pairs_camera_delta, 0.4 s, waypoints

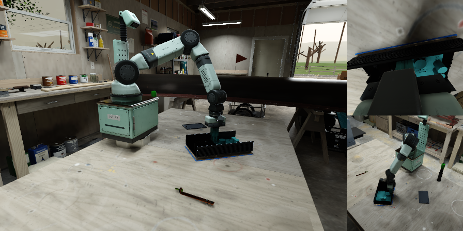R 215 123 1007, -1 97 26, 97 -6 24, 4. Camera 418, 1 -97 -26

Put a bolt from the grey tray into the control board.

position x=+0 y=+0 z=+0 rotation rx=+0.2 ry=+0.0 rz=+0.0 grip=+15
